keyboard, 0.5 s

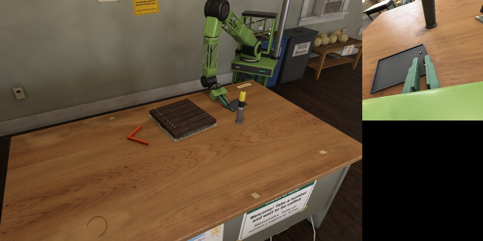R 303 861 1454, 47 39 -79, -86 0 -51, 14. Base. Camera 876, 0 56 83, 100 1 0

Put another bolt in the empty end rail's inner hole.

> d3 f2 w2
